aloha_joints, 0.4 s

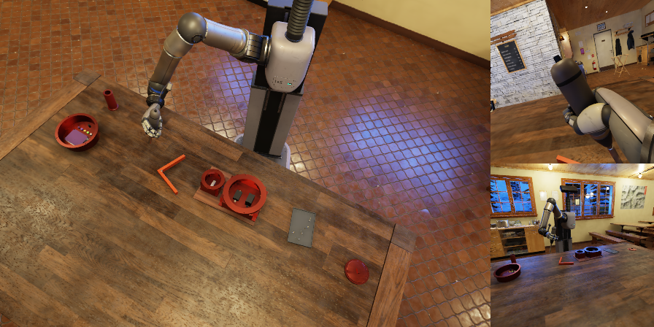R joints 141 34 -51 111 -67 80 94, 430 -423 238, 66 65 -39, 73 -67 13, 0, tips 13 41 100, 18 45 104, 3 46 104, -10 45 101. Torso joints 770. Base. Camera 1067 -117 1168, -52 1 -85, -14 99 10
[2.453, 0.595, -0.893, 1.931, -1.172, 1.399, 1.635, 0.00, 0.013, 0.041, 0.100, 0.018, 0.045, 0.104, 0.003, 0.046, 0.104, -0.010, 0.045, 0.101, 0.770, 0.000, 0.000, 0.000]

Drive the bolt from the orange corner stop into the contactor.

[2.265, 0.577, -0.656, 1.776, -1.291, 1.367, 1.608, 0.01, 0.020, 0.043, 0.100, 0.017, 0.038, 0.101, 0.003, 0.045, 0.103, -0.010, 0.045, 0.101, 0.771, 0.000, 0.000, 0.000]
